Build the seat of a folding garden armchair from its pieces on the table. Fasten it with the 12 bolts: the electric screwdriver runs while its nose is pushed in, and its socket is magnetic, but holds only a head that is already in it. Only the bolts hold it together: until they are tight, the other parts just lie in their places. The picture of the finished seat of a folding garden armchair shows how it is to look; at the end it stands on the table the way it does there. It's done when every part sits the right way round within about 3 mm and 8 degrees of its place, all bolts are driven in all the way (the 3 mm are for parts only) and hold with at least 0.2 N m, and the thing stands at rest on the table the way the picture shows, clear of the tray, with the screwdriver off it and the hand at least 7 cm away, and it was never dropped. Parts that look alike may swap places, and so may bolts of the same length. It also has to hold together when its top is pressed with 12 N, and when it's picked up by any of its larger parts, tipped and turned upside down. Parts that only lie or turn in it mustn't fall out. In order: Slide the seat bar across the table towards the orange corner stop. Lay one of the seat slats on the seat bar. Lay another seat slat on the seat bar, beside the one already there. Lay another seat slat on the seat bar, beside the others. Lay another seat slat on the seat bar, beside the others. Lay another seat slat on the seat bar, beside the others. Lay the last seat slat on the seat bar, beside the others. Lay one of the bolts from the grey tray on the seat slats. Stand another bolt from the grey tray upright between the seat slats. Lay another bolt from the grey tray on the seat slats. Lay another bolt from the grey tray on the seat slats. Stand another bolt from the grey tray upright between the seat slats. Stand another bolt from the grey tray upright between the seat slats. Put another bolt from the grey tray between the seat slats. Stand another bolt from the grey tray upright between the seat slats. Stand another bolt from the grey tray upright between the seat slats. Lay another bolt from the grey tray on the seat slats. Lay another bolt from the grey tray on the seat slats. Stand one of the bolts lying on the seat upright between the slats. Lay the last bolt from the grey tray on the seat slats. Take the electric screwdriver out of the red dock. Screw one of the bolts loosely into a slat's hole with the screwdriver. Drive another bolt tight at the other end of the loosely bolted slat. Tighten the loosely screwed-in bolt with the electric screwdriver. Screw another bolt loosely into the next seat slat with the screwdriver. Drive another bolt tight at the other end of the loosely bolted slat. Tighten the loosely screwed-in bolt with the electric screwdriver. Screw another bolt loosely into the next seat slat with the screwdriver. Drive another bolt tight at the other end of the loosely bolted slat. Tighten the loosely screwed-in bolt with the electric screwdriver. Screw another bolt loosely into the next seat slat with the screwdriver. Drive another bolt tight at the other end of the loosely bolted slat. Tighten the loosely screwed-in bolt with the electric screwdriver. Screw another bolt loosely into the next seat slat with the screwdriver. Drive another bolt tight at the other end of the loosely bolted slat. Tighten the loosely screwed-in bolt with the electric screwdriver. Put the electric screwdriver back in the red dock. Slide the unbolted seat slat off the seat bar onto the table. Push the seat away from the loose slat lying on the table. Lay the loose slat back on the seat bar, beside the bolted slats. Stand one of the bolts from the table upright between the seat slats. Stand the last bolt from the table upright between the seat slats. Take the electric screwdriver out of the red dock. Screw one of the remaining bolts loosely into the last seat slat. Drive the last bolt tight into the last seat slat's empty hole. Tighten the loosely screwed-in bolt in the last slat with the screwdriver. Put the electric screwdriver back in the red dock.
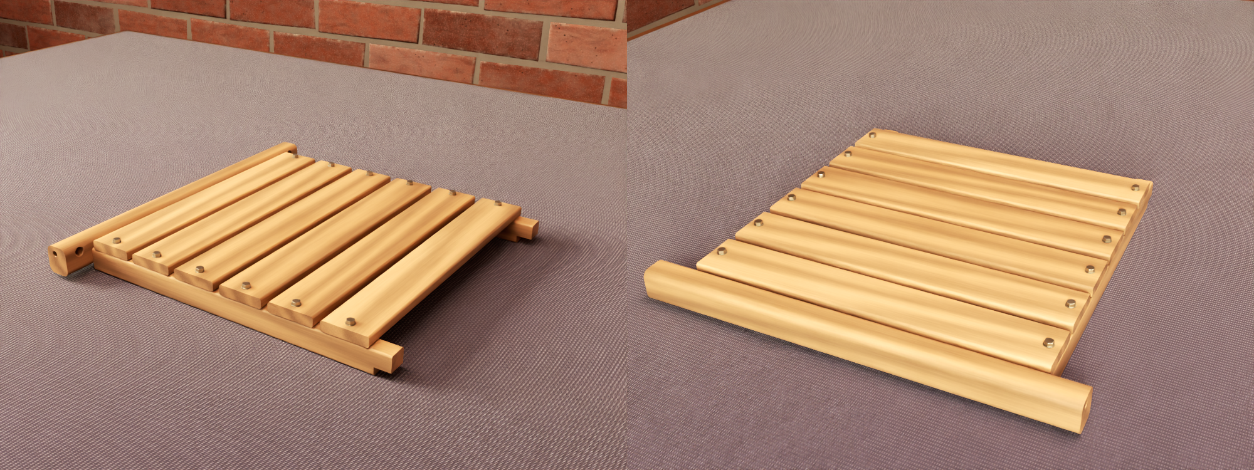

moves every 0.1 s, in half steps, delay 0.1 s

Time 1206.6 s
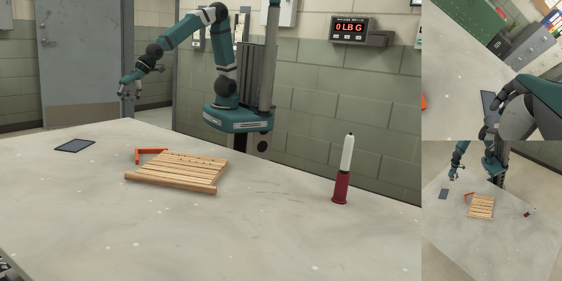C517 R425578626496600498418496443004t518533607i518561608m507543574e513484690

R454500604500524500500
R458500604502524498500
R462502606502524498500
R468504608500526500500
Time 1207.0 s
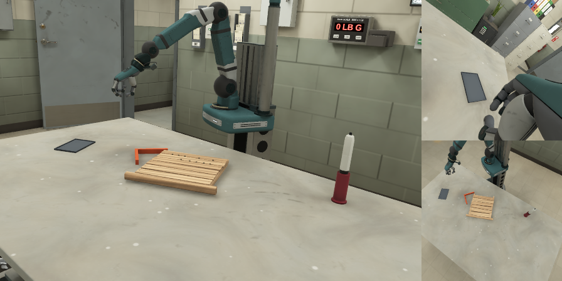C517 R416578646497600499409497458004t518533607i518561608m507543574e513484694

R475504610500526500500
R481504612502526498500
R485504614502526498500
R487504612502526498500
